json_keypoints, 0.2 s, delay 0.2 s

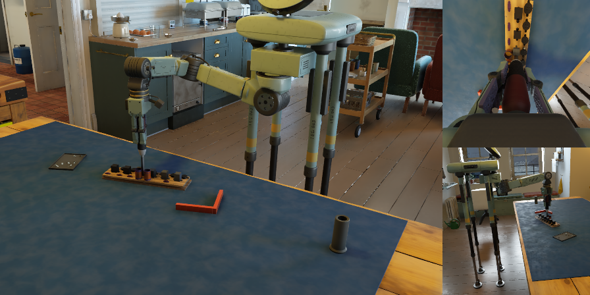R 617 -309 167, 0 0 -100, -94 -35 0, 30. Base. Camera 1690 680 707, -79 -49 -37, -53 85 2
{"arm": {"points": [617.5, -309.7, 287.4, 640.4, -300.6, 167.3, 593.5, -318.1, 167.5]}, "base": [0.0, 0.0, 0.000]}

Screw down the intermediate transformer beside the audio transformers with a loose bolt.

{"arm": {"points": [617.3, -309.4, 279.4, 626.6, -305.7, 159.3, 607.2, -312.9, 159.4]}}
